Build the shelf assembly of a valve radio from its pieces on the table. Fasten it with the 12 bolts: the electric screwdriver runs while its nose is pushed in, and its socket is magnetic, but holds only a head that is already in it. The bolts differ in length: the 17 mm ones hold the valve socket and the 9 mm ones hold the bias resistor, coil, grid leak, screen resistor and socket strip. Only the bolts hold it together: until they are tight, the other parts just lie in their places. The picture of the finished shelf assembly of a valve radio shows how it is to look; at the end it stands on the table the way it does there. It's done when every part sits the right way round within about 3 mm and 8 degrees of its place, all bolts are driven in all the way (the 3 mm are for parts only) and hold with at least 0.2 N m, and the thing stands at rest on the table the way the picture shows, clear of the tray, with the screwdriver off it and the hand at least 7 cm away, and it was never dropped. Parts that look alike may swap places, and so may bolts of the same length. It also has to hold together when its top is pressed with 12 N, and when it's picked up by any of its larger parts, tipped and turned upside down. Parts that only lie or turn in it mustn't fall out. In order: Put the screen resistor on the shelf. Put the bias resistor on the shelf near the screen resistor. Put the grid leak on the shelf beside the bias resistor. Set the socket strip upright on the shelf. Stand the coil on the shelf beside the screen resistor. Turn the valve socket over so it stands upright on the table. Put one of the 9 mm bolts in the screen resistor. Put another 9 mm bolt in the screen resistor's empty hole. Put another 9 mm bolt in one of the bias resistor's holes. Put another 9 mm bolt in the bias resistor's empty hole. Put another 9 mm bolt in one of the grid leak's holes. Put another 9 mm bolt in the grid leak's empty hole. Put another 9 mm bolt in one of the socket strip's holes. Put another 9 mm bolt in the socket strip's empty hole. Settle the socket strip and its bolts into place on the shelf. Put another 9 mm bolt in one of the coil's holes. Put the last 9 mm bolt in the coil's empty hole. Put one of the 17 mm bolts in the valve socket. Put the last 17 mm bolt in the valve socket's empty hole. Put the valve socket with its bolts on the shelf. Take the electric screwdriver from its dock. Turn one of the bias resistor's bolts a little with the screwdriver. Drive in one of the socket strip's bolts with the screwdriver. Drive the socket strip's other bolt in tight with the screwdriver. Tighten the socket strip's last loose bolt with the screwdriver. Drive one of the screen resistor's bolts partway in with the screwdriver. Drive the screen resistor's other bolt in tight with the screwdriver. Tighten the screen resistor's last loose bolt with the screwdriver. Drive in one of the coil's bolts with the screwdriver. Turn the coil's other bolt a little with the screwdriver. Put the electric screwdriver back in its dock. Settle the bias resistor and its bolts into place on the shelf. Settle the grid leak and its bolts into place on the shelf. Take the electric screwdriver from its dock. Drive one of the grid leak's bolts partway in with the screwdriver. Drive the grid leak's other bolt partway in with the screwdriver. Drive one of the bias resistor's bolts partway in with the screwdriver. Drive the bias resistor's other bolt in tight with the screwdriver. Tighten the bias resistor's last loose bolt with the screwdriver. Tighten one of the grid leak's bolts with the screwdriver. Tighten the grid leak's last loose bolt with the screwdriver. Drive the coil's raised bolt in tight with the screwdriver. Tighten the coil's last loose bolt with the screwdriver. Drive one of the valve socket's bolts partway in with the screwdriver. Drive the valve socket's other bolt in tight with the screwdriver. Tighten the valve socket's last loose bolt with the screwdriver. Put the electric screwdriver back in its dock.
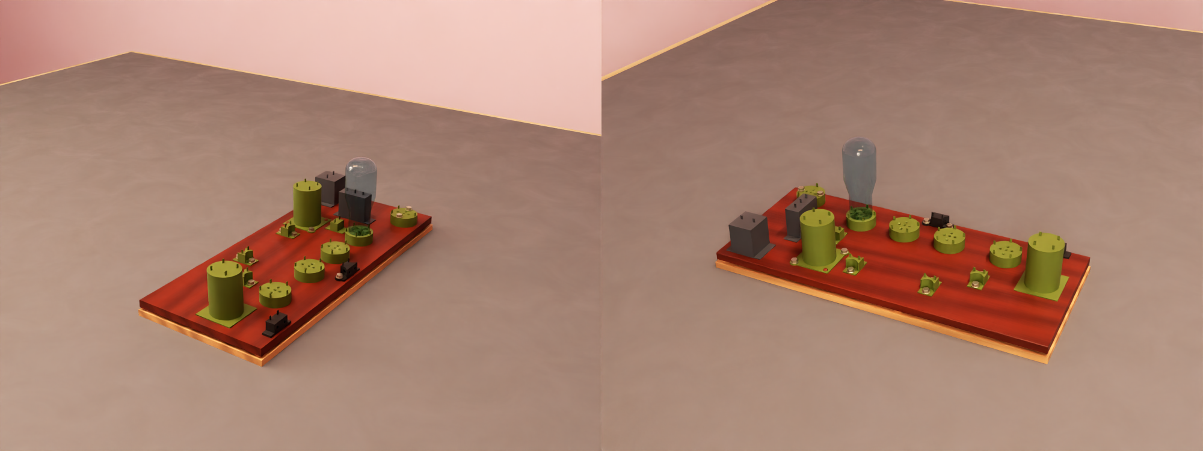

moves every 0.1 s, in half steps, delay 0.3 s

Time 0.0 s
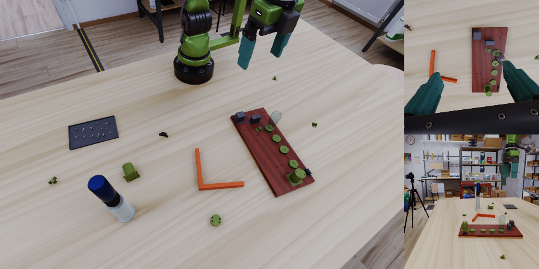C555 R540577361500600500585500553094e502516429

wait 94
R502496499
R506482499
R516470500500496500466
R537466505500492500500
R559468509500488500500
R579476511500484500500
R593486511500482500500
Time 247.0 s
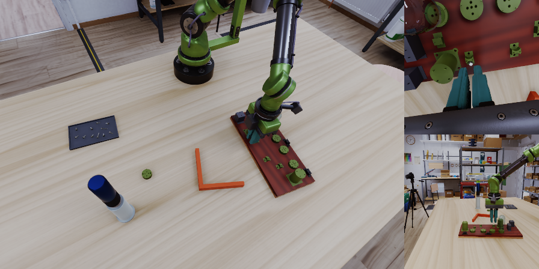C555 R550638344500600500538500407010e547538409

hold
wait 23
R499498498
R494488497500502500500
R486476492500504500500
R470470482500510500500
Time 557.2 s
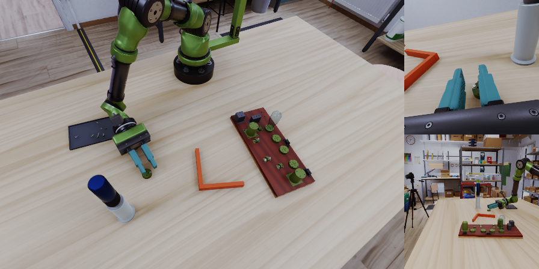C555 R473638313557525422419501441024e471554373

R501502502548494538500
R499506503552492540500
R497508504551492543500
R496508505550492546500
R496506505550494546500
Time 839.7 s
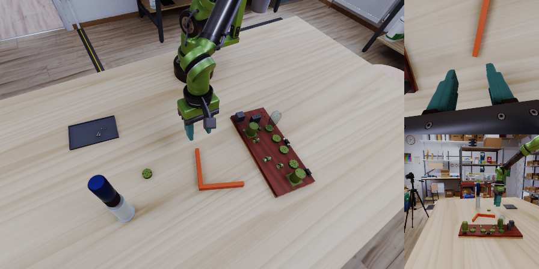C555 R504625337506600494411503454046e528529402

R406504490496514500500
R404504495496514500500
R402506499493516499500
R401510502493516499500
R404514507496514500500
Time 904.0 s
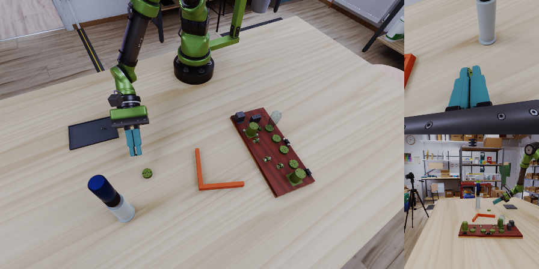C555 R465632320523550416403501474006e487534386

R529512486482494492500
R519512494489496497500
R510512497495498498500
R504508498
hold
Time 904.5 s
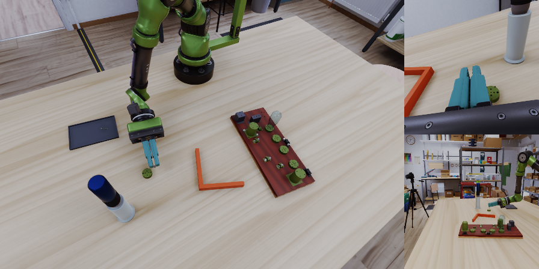C555 R477634314533526409406501466006e481545376

hold
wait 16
R497500499
R489502497
R482504496
R481506494
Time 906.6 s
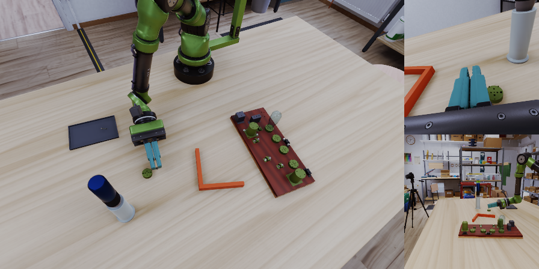C555 R478635314533524409406501466006e481547375

R484506495
R489508497
R492508498
R497506499
R500506500
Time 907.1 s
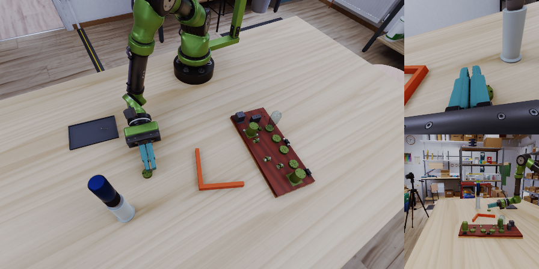C555 R474637313533524409406501466006e479549374

R500506500
R500504500
hold
hold
hold
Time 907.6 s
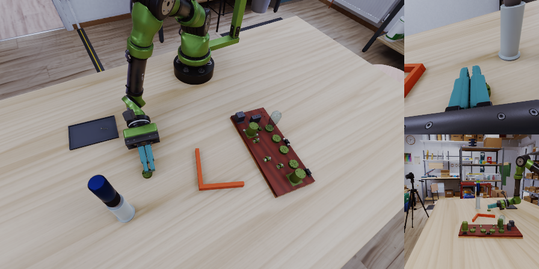C555 R473638312533524409406501466006e478550373

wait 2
R500500500500500500514
R500500500500500500504
R500500500500500500518
R500496500
R500494500
R500492500
R500492500
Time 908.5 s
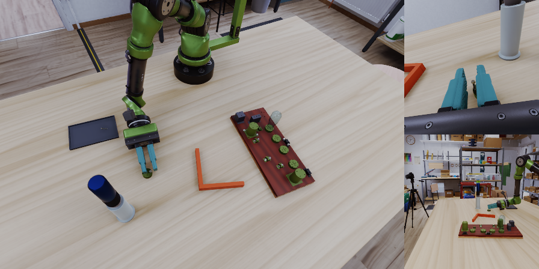C555 R473638312533524409406501466020e478551373

hold
hold
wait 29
R500496500
R500482500
R500464500
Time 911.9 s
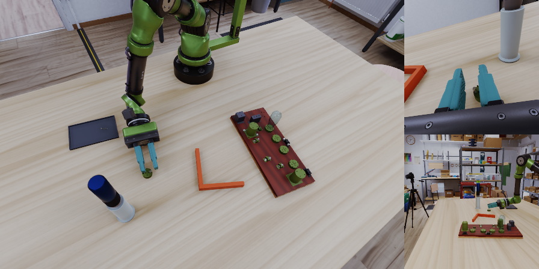C555 R473637312533524409406501466024e478549374

R501446502
R499444503e526456531
R498466501e540482506
R500490500500500500500e549506482
Re554520470
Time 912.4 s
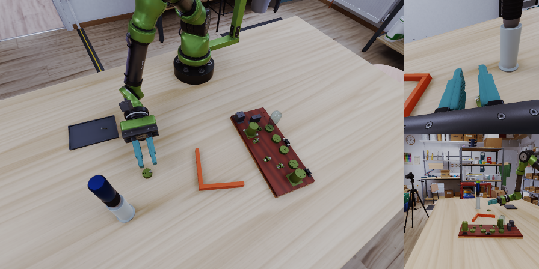C555 R473628313533524409406501466024e480543378

Re556526469
Re559530470
Re560536472
Re560542472
Re561548474
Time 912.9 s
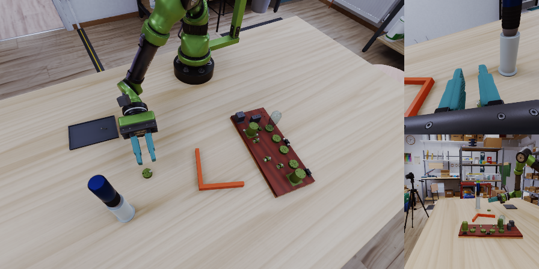C555 R473625313533525409406501466024e493544374

Re562554475
Re558560477
R500500500500502500505e558564482
R487480505508512502500e563530502
R469452515520528507500
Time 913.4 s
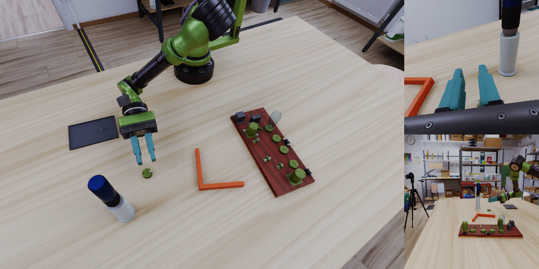C555 R473625313533525409406500466024e510556367

R456446524531540506500e574460548
R448456531537548505505
R446470534542550502497
R448480538544552497500e560502535
R448488542542554493500
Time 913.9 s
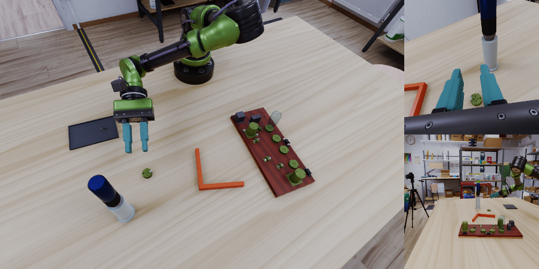C555 R466616317511542410401501488029e527559370

R446494548539554492507
R443506554528554494500
R443520558516554496500e514548483
R445534562500550500500
R448544563489544508500
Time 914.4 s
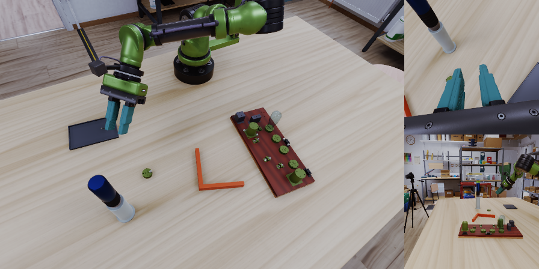C555 R452612328475572435407501536026e541559379

R449550562488544511500
R448550560493544508500
R449548548503546494500e483542477
R453544535516548475500
R461534521524544460500e428458464
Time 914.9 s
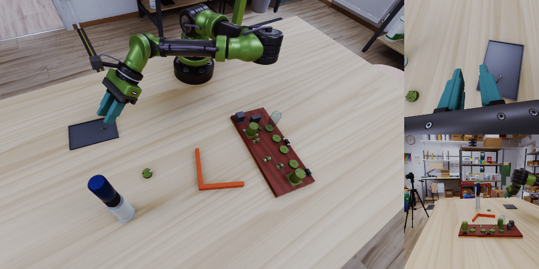C555 R437622345447569450432500573026e545575374

R468524513524542453500
R473518505521540447500
R479514500518536445500
R486518499513530452500
R492526498508524461500
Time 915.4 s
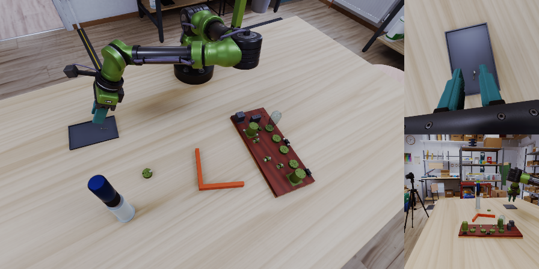C555 R426632352458589485467500594026e531574366

R496534497505514477500
R500536500
R500532500499500498500
R500524500
R500514500
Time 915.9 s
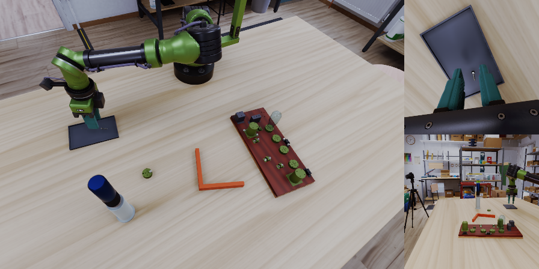C555 R424639351489599500489499599026e506569361

hold
hold
hold
hold
hold
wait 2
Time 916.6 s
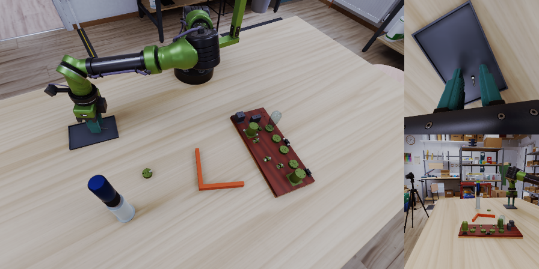C555 R424643351490599499488500599026e505571360

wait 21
R500500500500500500483
hold
hold
hold
hold
hold
R500500500500502500500
R498502501501504502500
R498506501501504502500
R498510501
